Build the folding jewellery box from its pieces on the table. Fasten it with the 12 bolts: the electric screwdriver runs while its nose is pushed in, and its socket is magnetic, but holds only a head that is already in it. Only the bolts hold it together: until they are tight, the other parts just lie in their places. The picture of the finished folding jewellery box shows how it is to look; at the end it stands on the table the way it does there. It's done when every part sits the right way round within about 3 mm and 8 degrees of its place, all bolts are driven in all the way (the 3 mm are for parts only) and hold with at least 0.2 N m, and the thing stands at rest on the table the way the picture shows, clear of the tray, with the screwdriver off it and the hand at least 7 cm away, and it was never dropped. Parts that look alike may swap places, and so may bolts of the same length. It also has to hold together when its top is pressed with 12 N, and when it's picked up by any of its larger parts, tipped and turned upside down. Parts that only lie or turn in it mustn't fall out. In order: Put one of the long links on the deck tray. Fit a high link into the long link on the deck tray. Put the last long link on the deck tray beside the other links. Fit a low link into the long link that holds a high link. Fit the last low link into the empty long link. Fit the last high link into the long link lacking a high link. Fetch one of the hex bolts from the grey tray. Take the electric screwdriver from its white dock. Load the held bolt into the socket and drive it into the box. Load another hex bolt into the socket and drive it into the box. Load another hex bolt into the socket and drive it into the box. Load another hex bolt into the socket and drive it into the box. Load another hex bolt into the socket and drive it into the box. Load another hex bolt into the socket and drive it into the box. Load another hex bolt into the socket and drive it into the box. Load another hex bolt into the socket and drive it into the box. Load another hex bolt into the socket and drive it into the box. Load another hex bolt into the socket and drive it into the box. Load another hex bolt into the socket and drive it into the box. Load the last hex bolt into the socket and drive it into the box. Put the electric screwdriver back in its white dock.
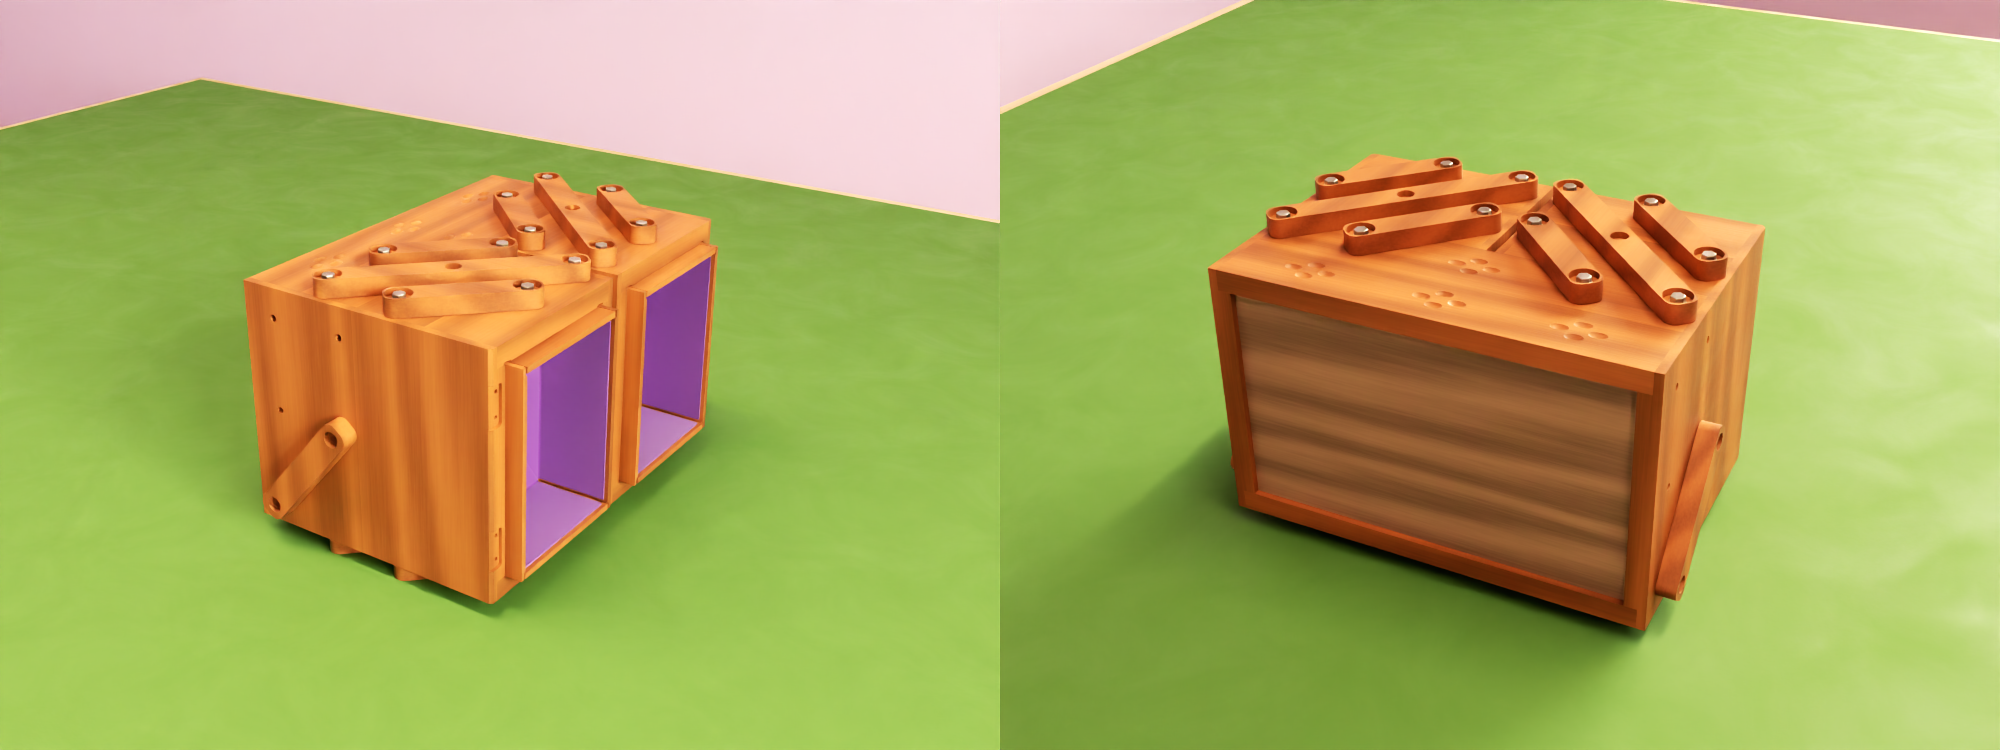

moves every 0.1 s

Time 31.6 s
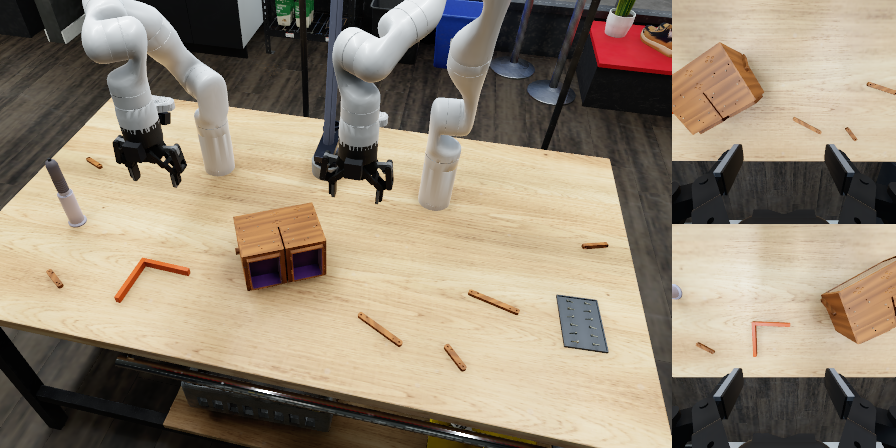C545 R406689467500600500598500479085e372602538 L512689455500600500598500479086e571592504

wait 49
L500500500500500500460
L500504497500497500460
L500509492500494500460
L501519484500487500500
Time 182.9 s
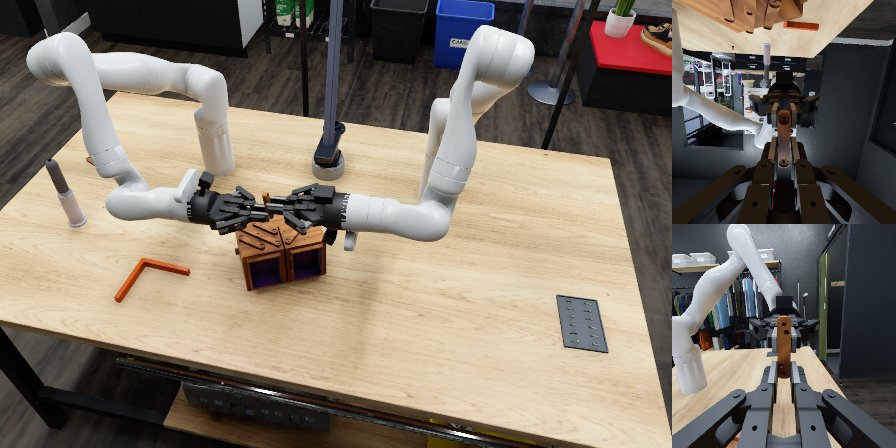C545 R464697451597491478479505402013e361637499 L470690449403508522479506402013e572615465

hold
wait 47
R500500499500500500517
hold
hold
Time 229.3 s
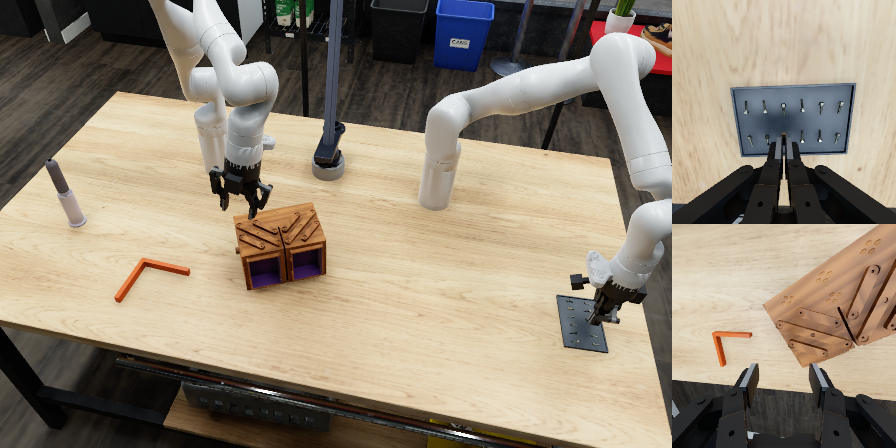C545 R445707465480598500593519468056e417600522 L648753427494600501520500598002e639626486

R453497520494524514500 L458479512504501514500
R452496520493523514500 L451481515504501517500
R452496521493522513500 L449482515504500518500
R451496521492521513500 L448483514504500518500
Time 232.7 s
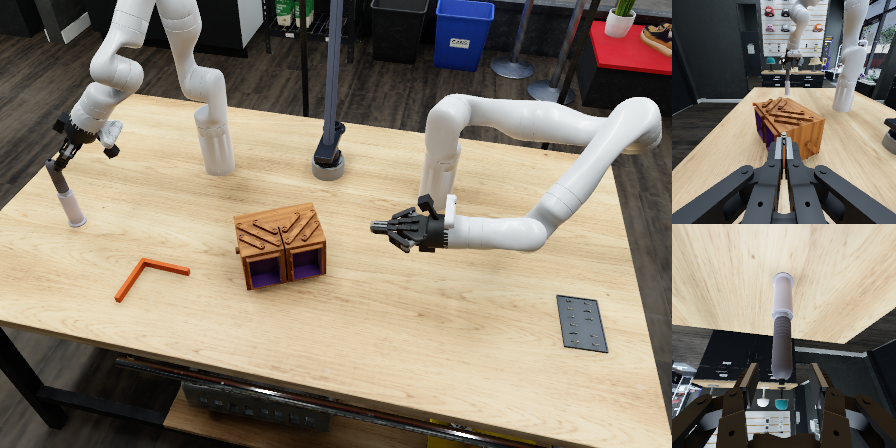C545 R332710509436577501499500400056e406589555 L525715460403514521521499598002e656660479

R483525501
R481528502
R481525501
R485520501
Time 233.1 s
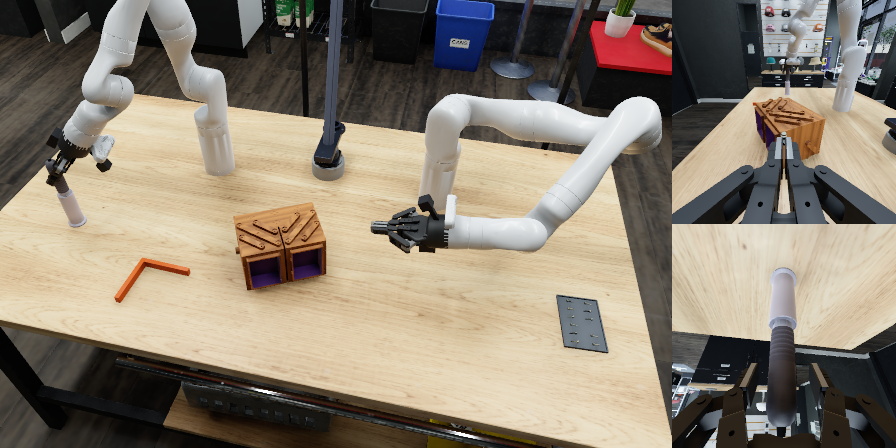C545 R324721510436577501499501400056e400592542 L525715459403514521521499598002e656660480

R490513501
R496506501
R499502500
hold
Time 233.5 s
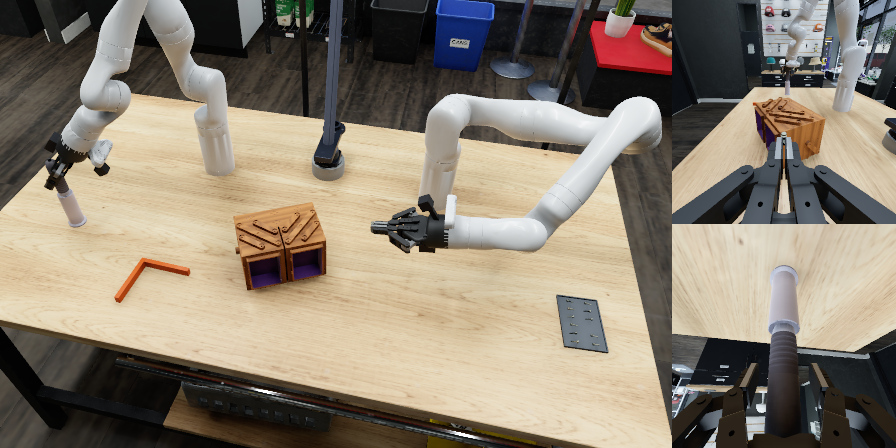C545 R322724510436577501499500400056e398594537 L525715459403514521521499598002e656660479

R500500499500499500460
R500499500500499500460
R500499500500500500460
R500500500499500500460
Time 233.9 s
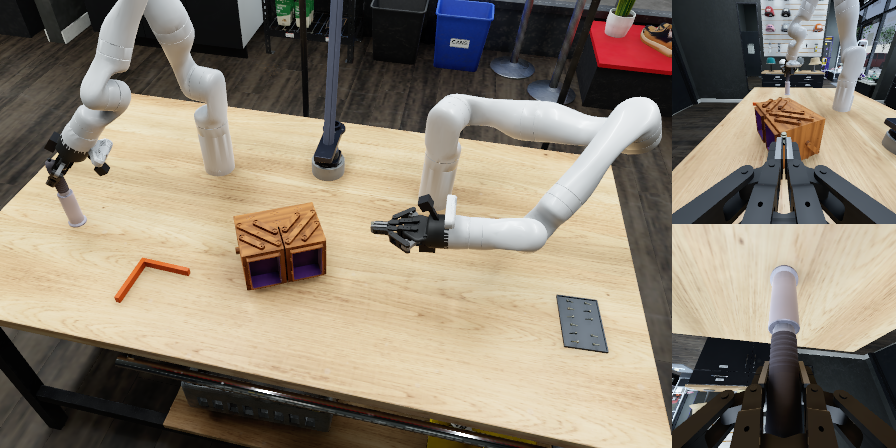C545 R322724510436577500500500400029e398594537 L525715459403514521521499598002e656660479

R500500499499500500471
hold
hold
hold
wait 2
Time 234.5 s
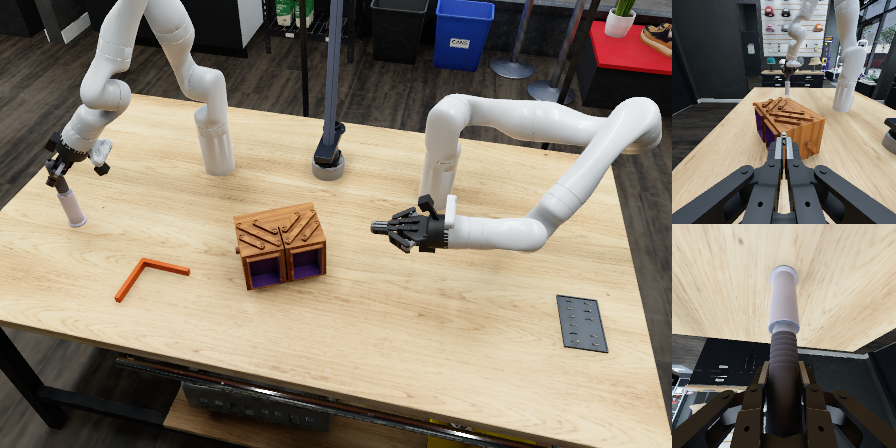C545 R322724510436577500500500400028e398594538 L525715459403514521521499598002e656660479

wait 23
R500499499
R500494499
R500486499
R500477500
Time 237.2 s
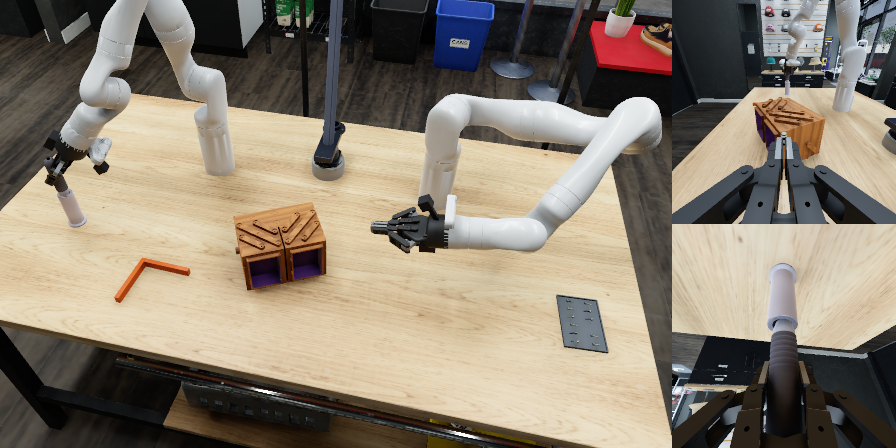C545 R322721510436577500500500400028e399593540 L525715459403514521521499598002e656660479

R500471501
R500466501
R500464501
R499461500
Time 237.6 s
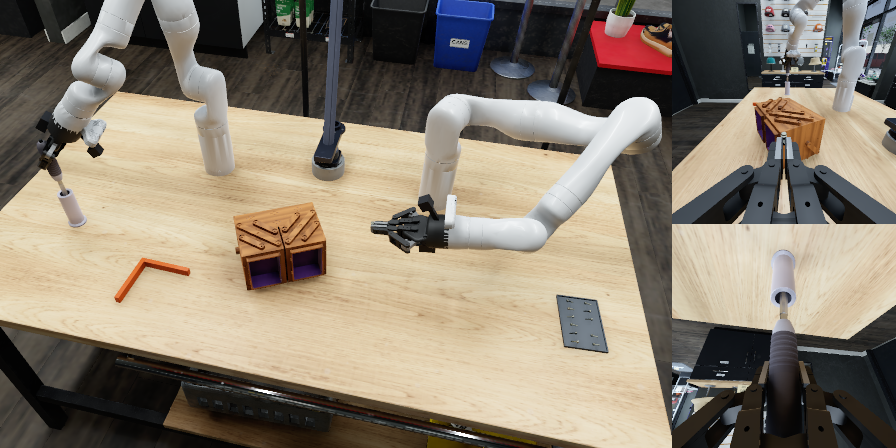C545 R322707510436577500500500400028e404589554 L525715459403514521521499598002e656660479

R500459499
R504456499501500500500
R510456498
R524463494501499501500
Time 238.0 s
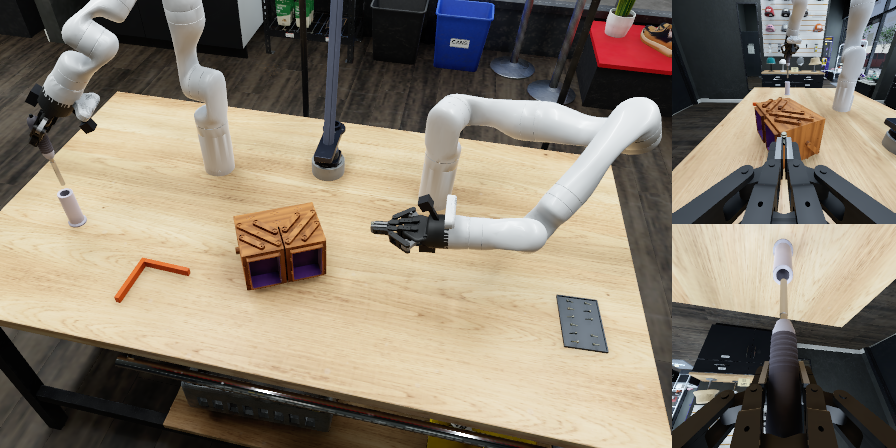C545 R325689510436577500501500400028e409587568 L525715459403514521521499598002e656660479

R537474491502498501500
R546483488503497501500
R549488487503497500500
R550490487503497500500
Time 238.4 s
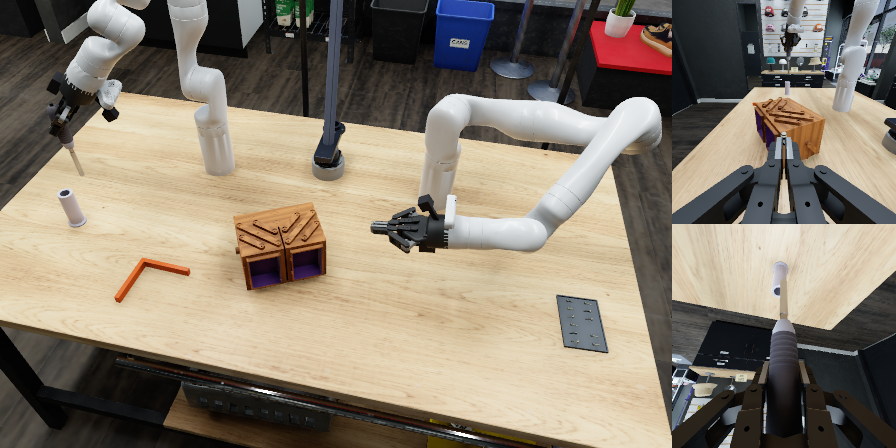C545 R343681506436577499505503400028e412587575 L525715459403514521521499598002e656660479

R549489487503497499500
R549491487503497499500
R549493486503496499500
R550494485503496500500
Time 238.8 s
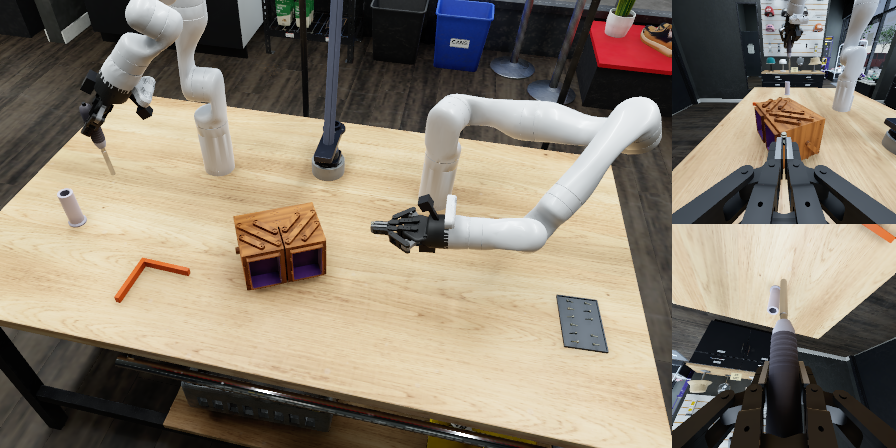C545 R365677500437577499511507401028e411587575 L525715459403514521521499598002e656660479

R549493485503496500500
R549494486503495499500
R549494486502495498500
R550495486502495499500
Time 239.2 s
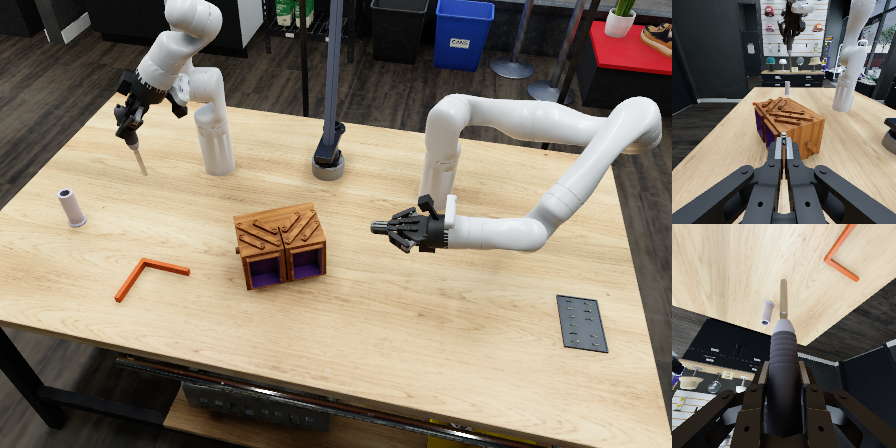C545 R386674495438578497518510402028e411587568 L525715459403514521521499598002e656660479

R550495486502494499500
R550496486501493499500
R550496486501493498500
R550497486501493498500
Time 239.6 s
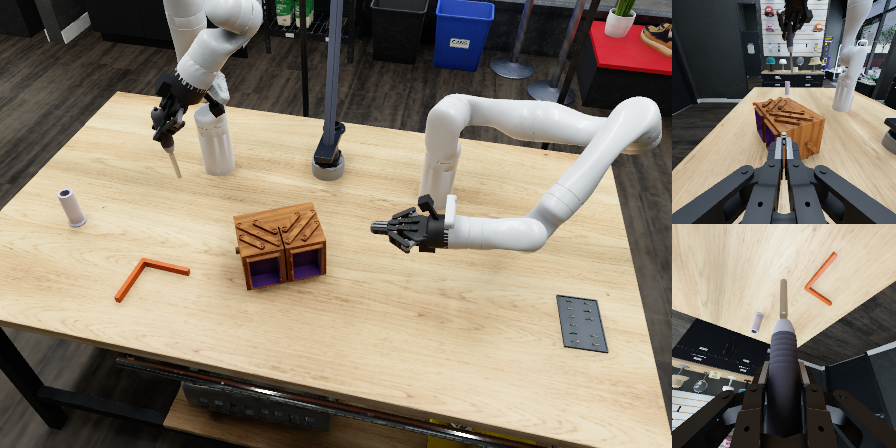C545 R408672489440580492528512405028e413588558 L525715459403514521521499598002e656660479

R550497486501492498500
R551497485501491498500
R551498485500491498500
R550499486500491498500
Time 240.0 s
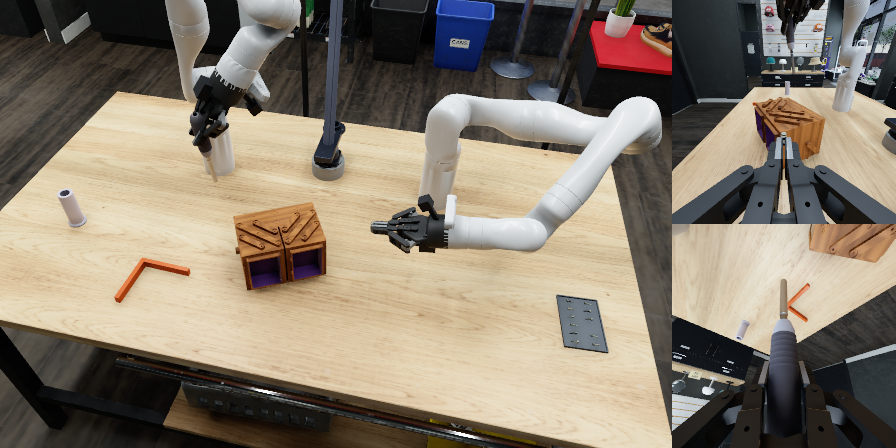C545 R430671483444582486540512409028e419590547 L525715459403514521521499598002e656660479

R549498486499490498500
R549497486499489498500
R550497486499489498500
R550498486498489498500
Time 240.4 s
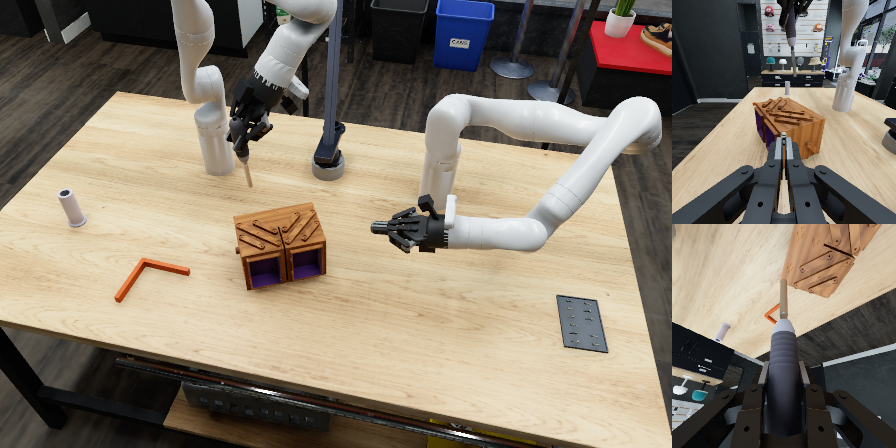C545 R452670477449583477554510417028e427594539 L525715459403514521521499598002e656660479

R550498487498488498500
R550498486497488499500
R551498486497487499500
R551498485497487499500
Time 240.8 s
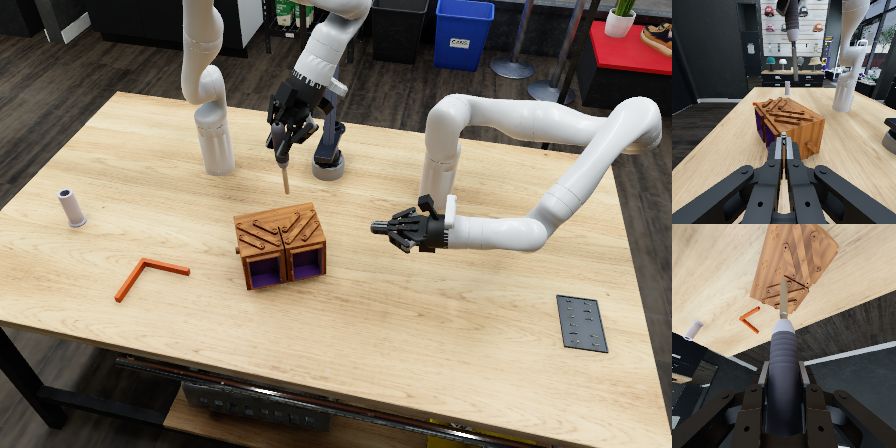C545 R474669472456583466568506427028e438598532 L525715459403514521521499598002e656660479

R550496483496487499500
R550496484496487500500
R550496485495487500500
R551496486495486500500
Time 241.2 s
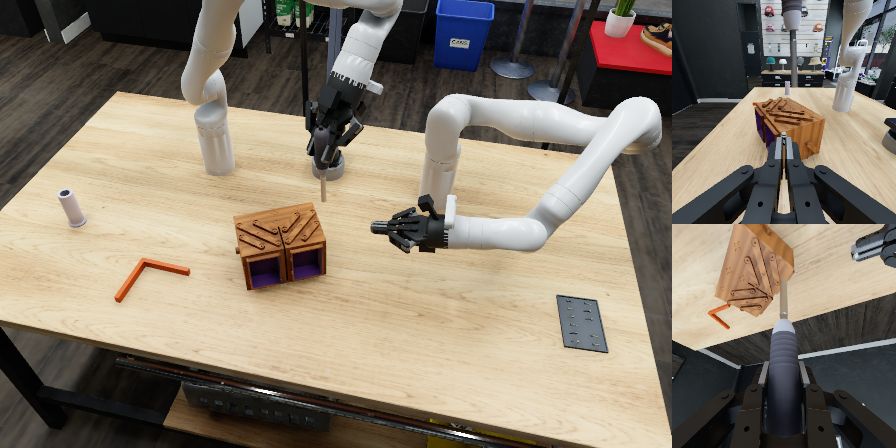C545 R496668465464581454581502442028e450605528 L525715459403514521521499598002e656660479

R549497486495487501500
R547500487495489501500
R543503488496492501500
R531503490497495500500
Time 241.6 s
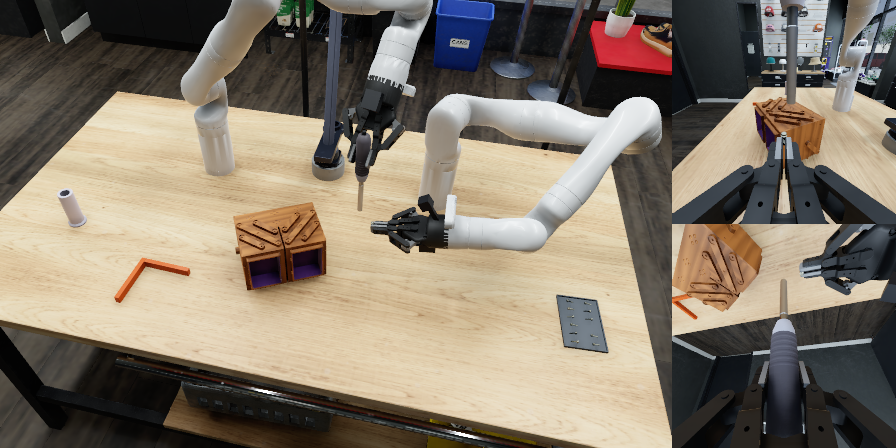C545 R517668460471578444589501455028e464613527 L525715459403514521521499598002e656660479

R518502494498498500500
R508499497
hold
R499500499
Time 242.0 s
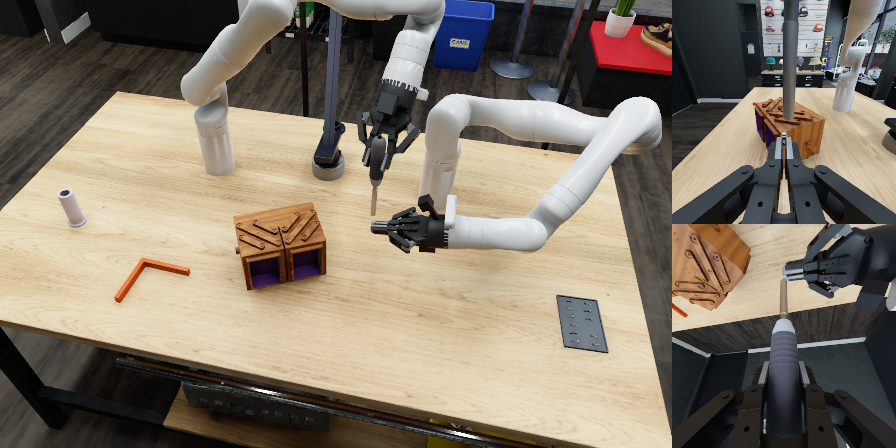C545 R522668459472577442590500457028e469616526 L525715459403514521521499598002e656660479

hold
hold
hold
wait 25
R500501499
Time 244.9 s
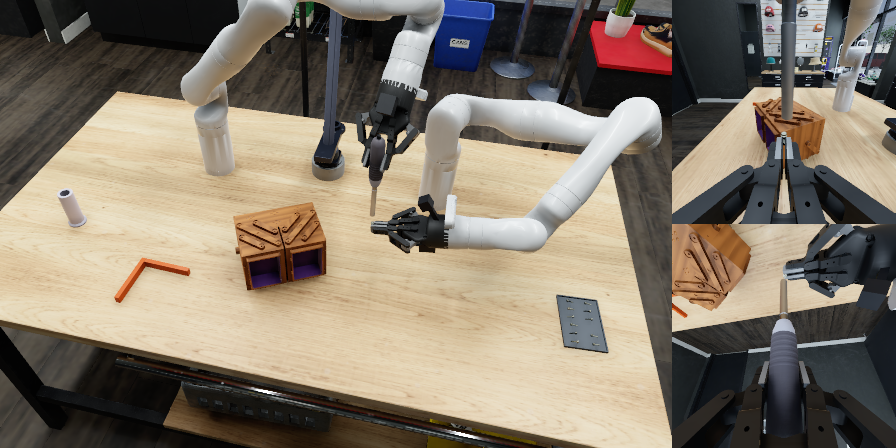C545 R522668459472577442590500457028e469616526 L525715459403514521521499598002e656660479

R501504497
R501506497
R500507498
R499506500
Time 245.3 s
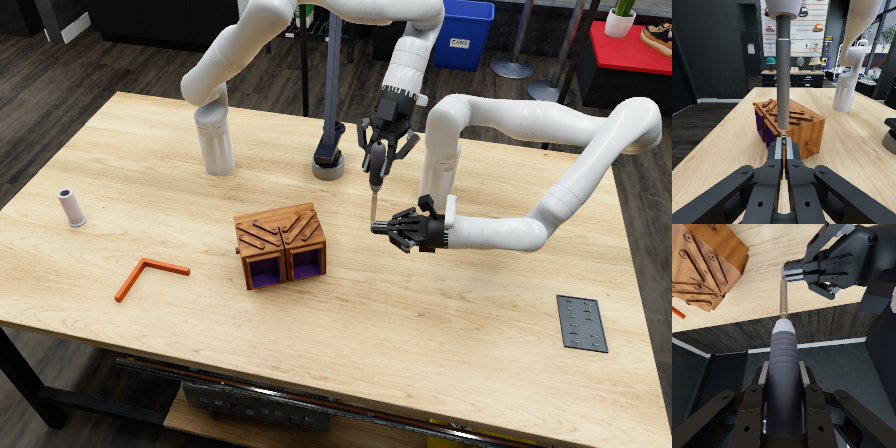C545 R522671458472577442590500457028e469617526 L525715459403514521521499598002e656660479

R499505500
R500502501
R501501501
R500502500
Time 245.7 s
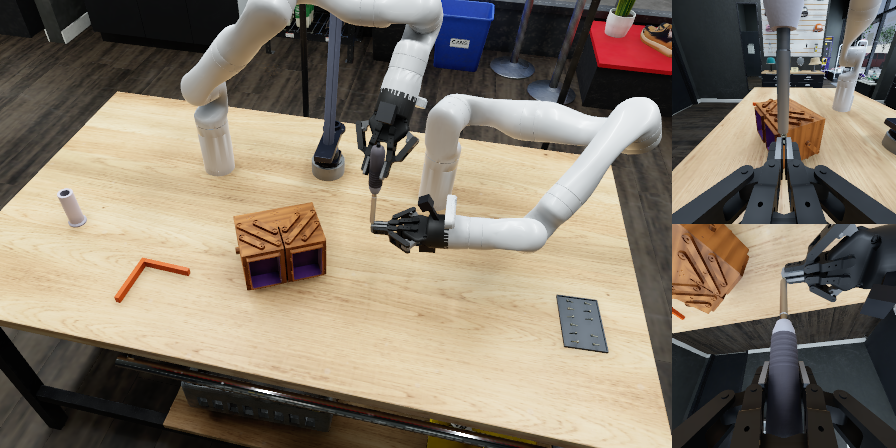C545 R522673458472577442590500457028e468616525 L525715459403514521521499598002e656660479

hold
R500501500
R502500501
R503501501
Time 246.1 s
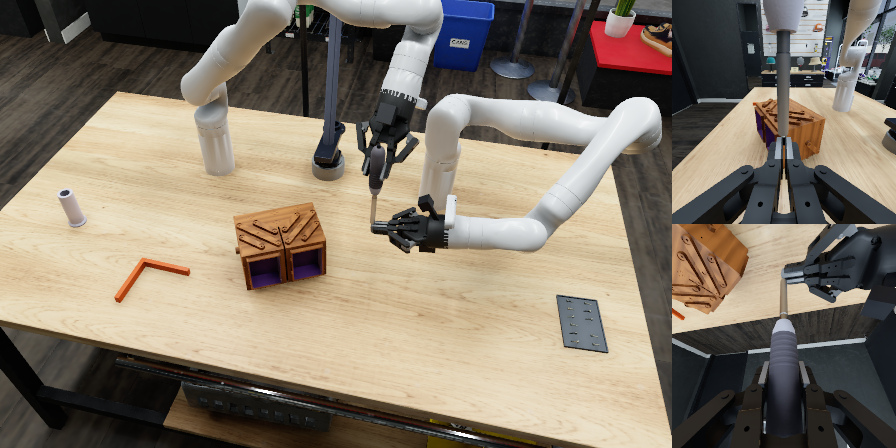C545 R522673458472577442590500457028e469616525 L525715459403514521521499598002e656660479

R499501502
R497501501
R499501498
R501501498 L500499500500500501500
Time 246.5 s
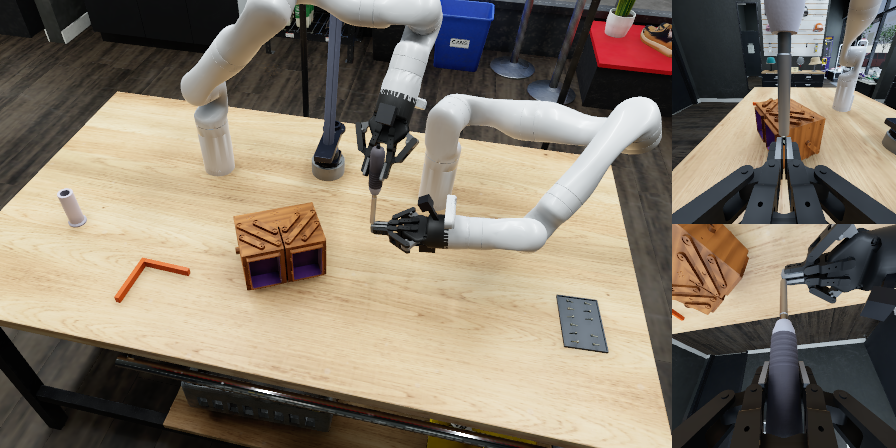C545 R522673458472577443590500457028e468616525 L525715459403515521521499598002e656660479

R501501502
R500501503
R498501500
R498502498
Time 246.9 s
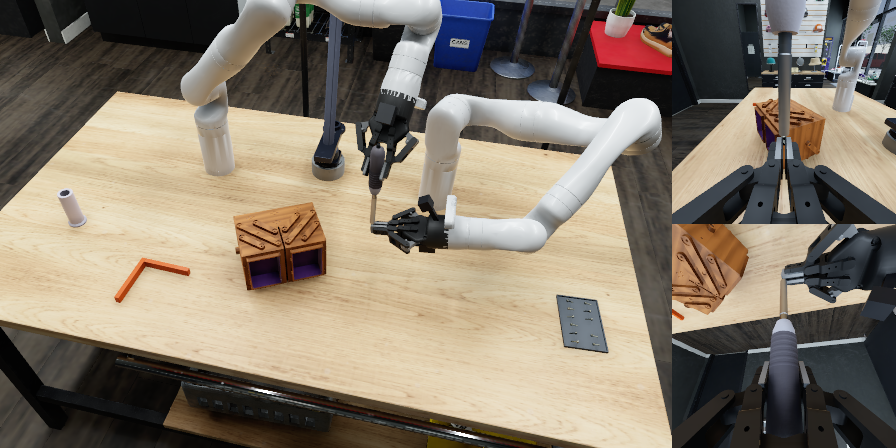C545 R522673458473577442590499457028e468616526 L525715459403514521521499598002e656661479

R501502498
R503502500
R500502501
R499503501
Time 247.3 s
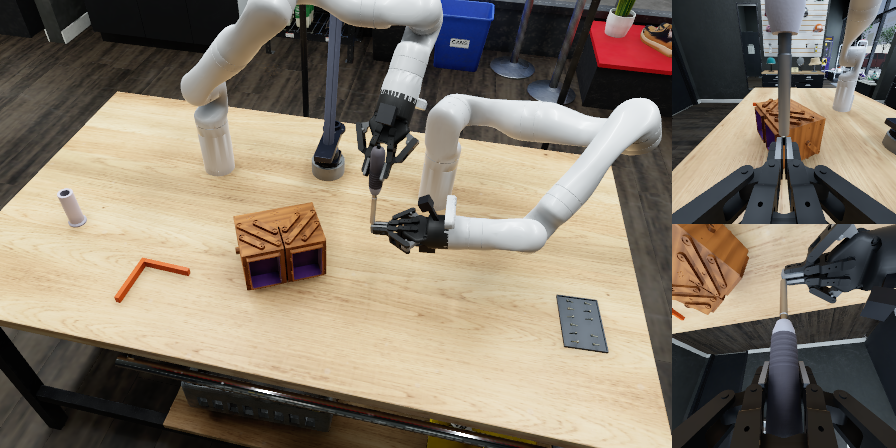C545 R522673458472576442590500457028e468616525 L525715459403514521521499598002e656660479

R500505500e498502495
R502508499
R502510499
R502510499
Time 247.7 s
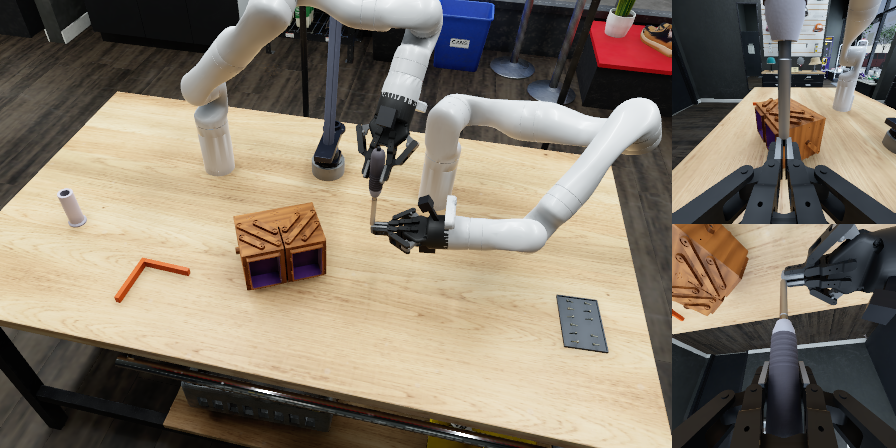C545 R522675458472577442590500457028e468617524 L525715459403514521521499598002e656660479

R502508499
R502504499
R501500499
R501498499
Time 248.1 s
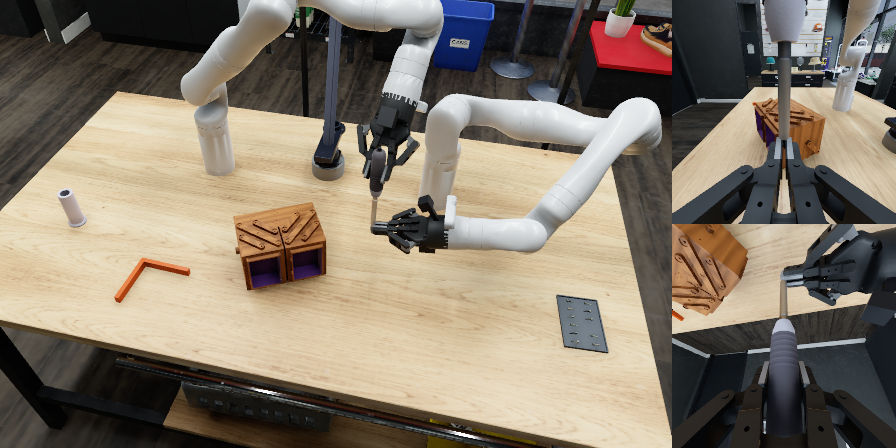C545 R523675458472577442590500457028e469617524 L525715460403514522522499598003e656660479

R500498499
R500499500
hold
hold
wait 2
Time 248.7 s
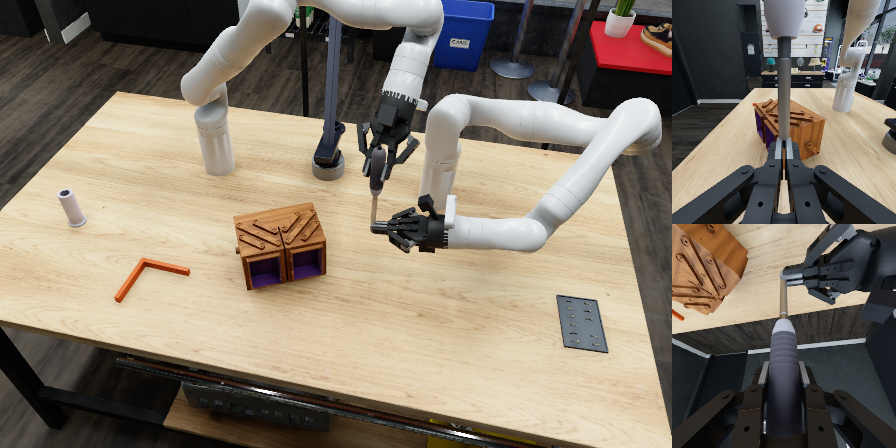C545 R522674458472577442590500457028e469617524 L525715460403514521521499598002e656660479

hold
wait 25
L500500500500500500503
hold
hold
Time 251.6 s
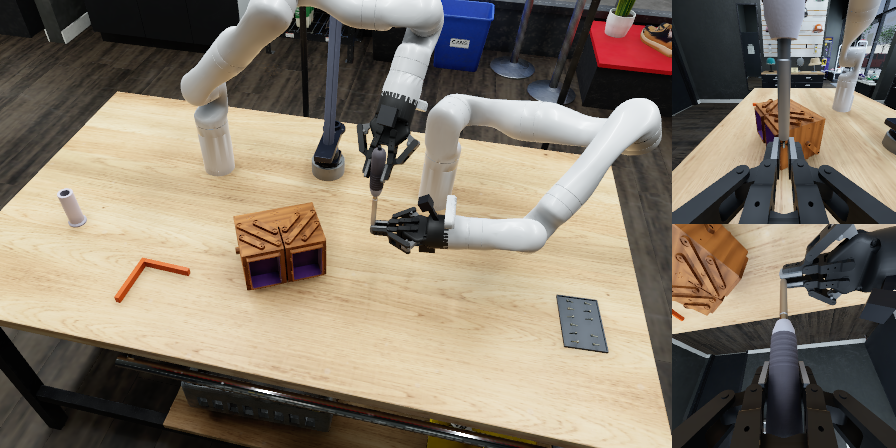C545 R522674458472577442590500457028e469617524 L525715459403514521521499598008e656661479

hold
R498496500 L504499499
R495492501 L510499497
R487492506 L521500494499500498500e502486511
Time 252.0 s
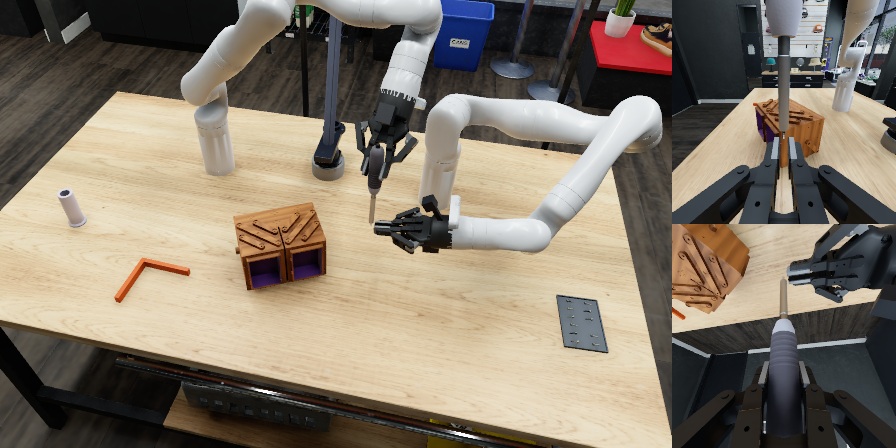C545 R521673458472577442590500457028e468616525 L528714459403514521521499598008e657660481

R477498512 L533501493499500495500
R469505516 L543505492499500491500
R464509519500500500500 L547511491499500486500
R462512521 L549513490498500483500
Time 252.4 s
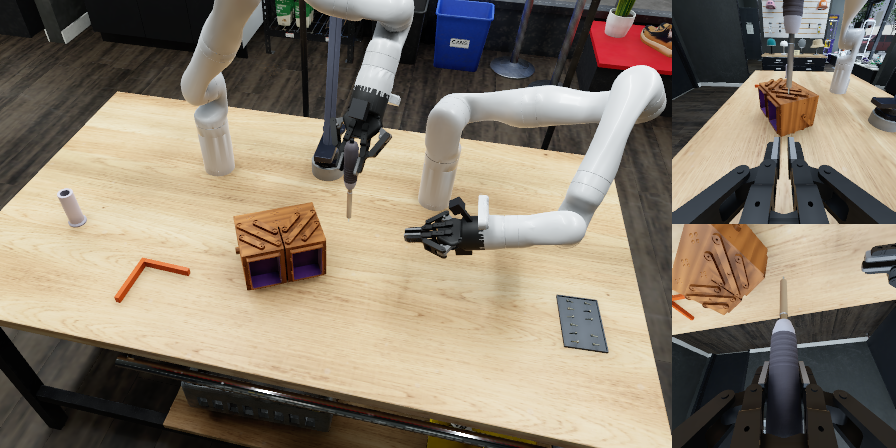C545 R507675465472576441590499457028e455606528 L546717455407530520520498598008e657648489

R460514522 L550514490498500482500
R463514521 L551515490498500482500
R469513519 L552515491497500482500
R479513513 L552515491497500481500
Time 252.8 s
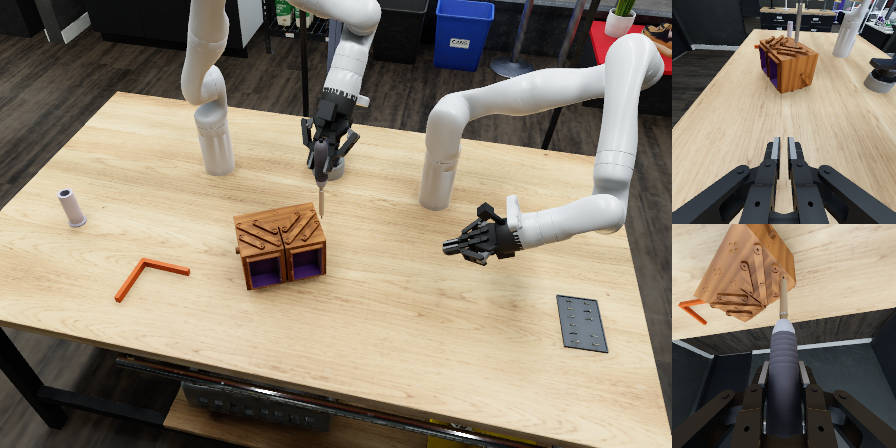C545 R492682473473576441590499457028e441598535 L568724452417554518518496598008e652634496

R488511506 L551515491497500481500
R496507502 L552516491497499482500
L553516490497499482500
L553516489497499481500
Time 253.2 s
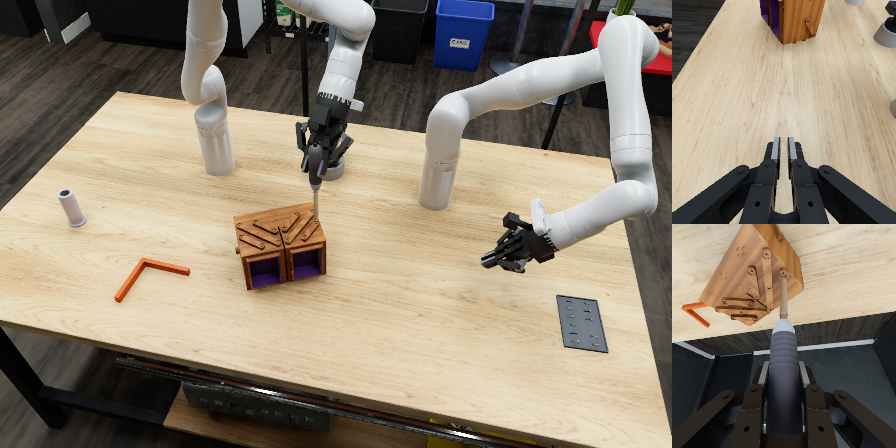C545 R490685474472576442590500457028e440597536 L591731448434574514516496599008e646626500

L551514489497500481500
R500500501 L551514490497500482500
L550514489497499482500
L551514490496499481500
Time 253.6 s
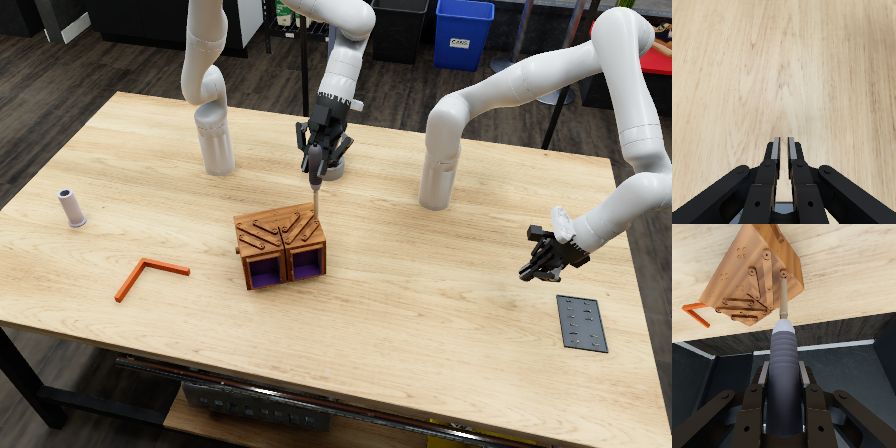C545 R490685474472576442590500457028e440597536 L613737444455589510513496599008e642621500

L551513491496499481500
L553514492496499482500
L552514491496500482500
L548517492496500481500
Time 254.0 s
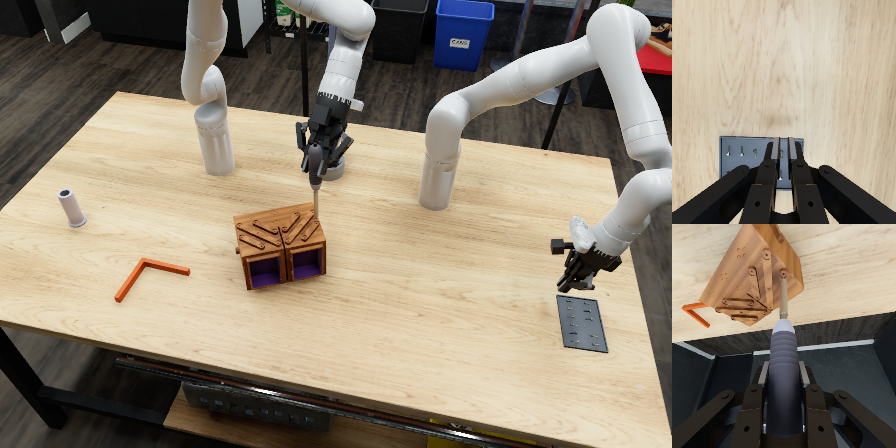C545 R490685474472576442590500457028e440597536 L635743441480598504512498599008e638618499

L541520492496499481500
L529520495496499485500
L514517497497500490500
L504511499498501494500
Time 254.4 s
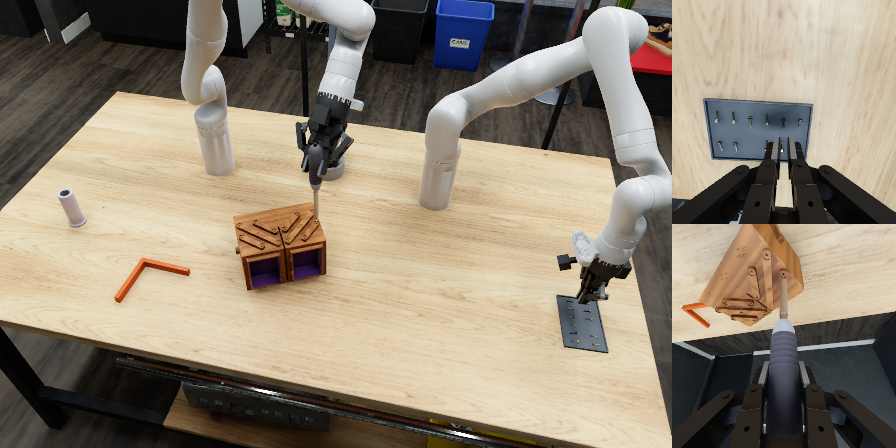C545 R490685474472576442590500457028e440597536 L646751439498600500511500599008e635617495

hold
L500500500
L499500499
hold
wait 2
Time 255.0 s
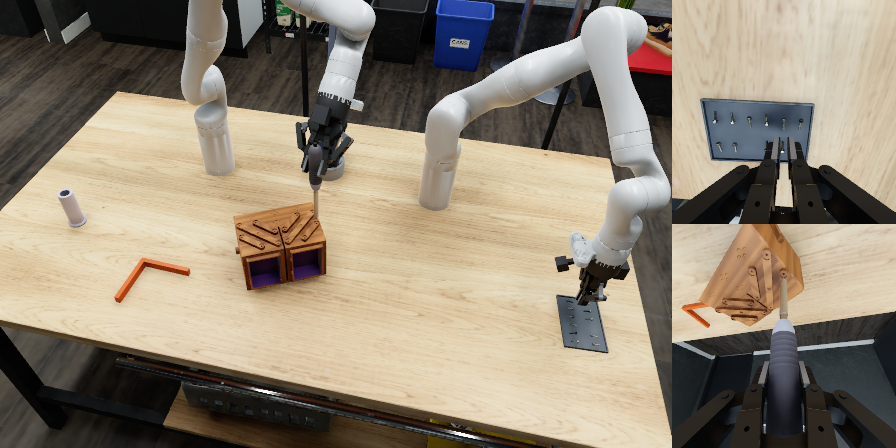C545 R490685474472576442590500457028e440597536 L646752439500600500511500599008e634617494

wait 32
L499501500
R501501500 L497507500
R501503501 L496513500500501500500
R501504501 L496516500
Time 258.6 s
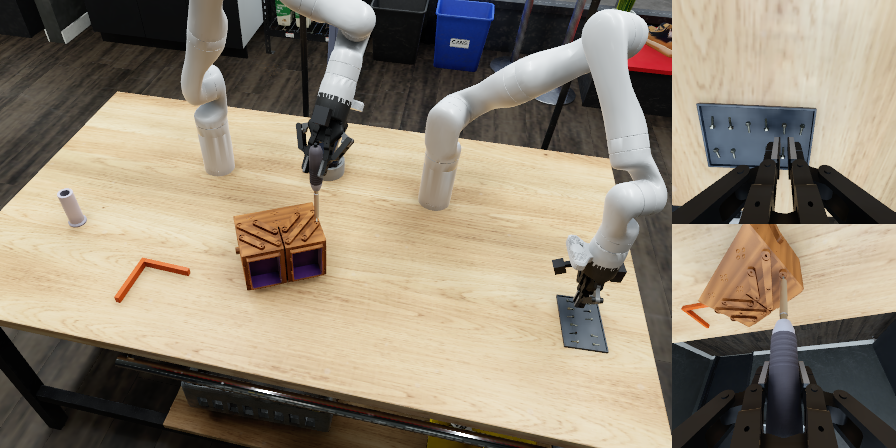C545 R490686475472576442590500457028e440598535 L645755439499600500512500599008e634618493

R500503501 L499514500500501499500
R500502500 L499511501
R500501500 L500507500
R500500500 L500503499
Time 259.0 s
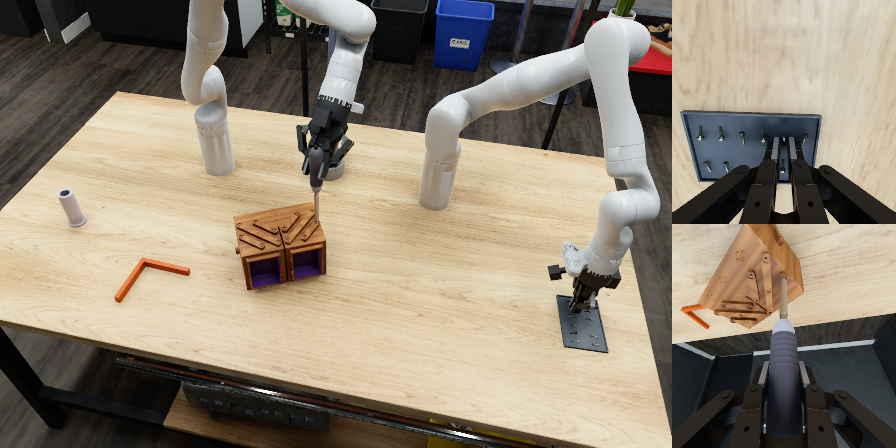C545 R490687475472576442590500457028e441598535 L645760439500600500512500599008e635620490

L500504500
R500500501
hold
R500500502
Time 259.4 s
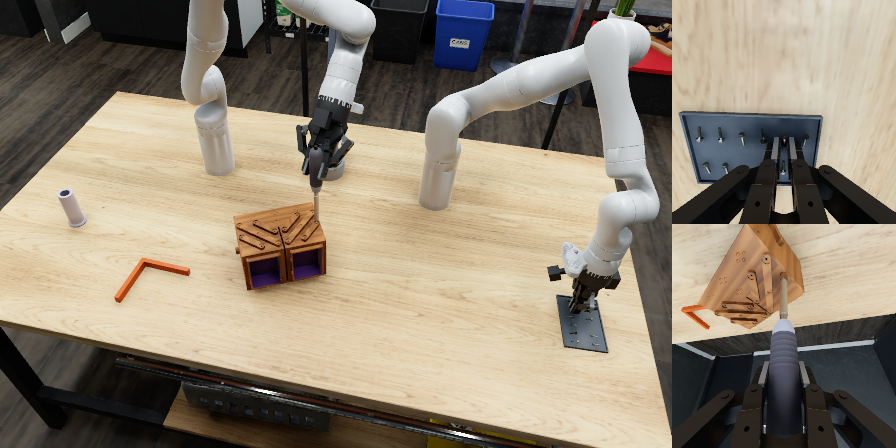C545 R490687475472576442590500457028e441598535 L645760439500600500512500599008e635621490

R499500501
R499500499
R500500497
R501500499
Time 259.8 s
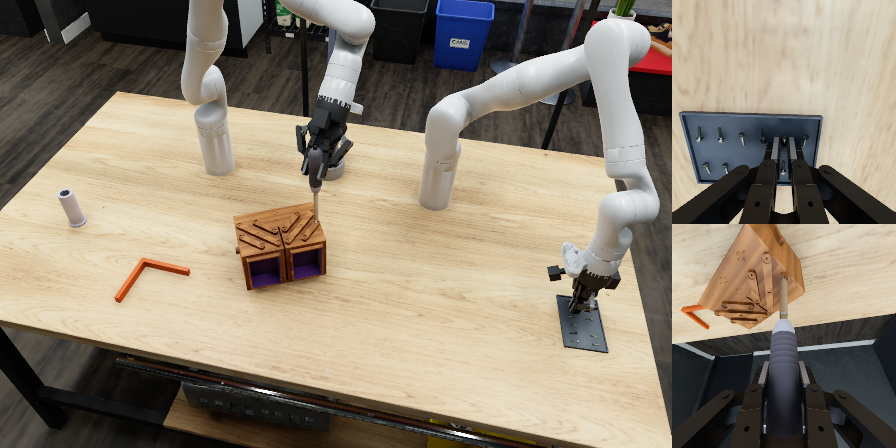C545 R490687475472576442590500457028e441598535 L645760439500600500512500599008e635621490

R501501501
hold
R500501500
R500501500500500500500
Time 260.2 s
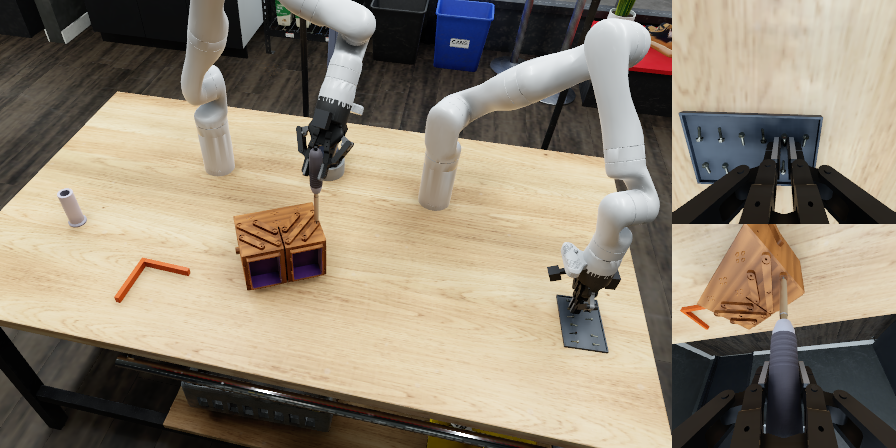C545 R490688475472576442590500457028e441598535 L645760439500600500512500599008e635621490

hold
hold
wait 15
L500502500500500500495
hold
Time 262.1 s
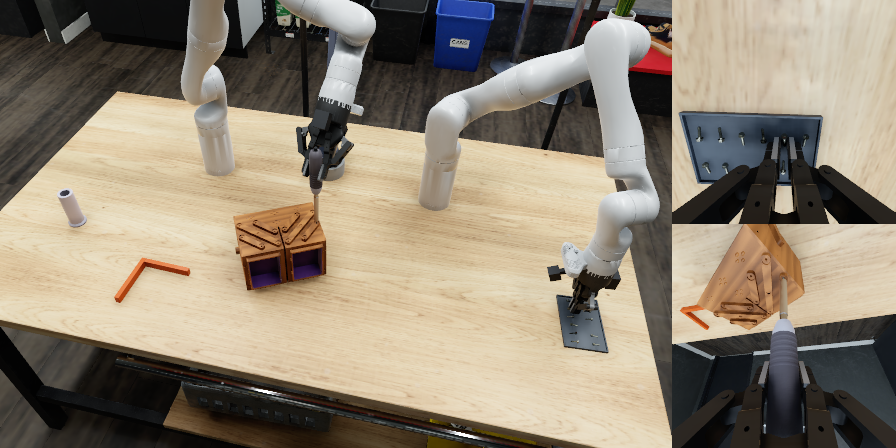C545 R490688475472576441590500457028e441598535 L645760439500600500512500599008e635621490

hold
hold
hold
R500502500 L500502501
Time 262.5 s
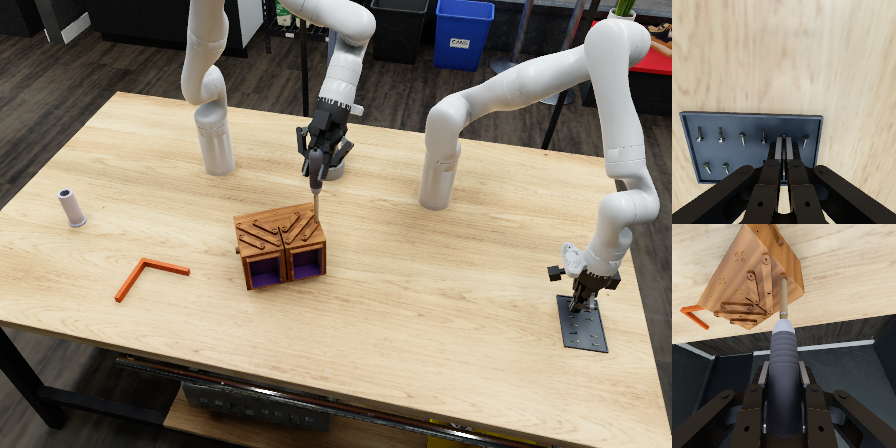C545 R490688475472576441590500457028e441598535 L645760439500600500512500599002e635621490

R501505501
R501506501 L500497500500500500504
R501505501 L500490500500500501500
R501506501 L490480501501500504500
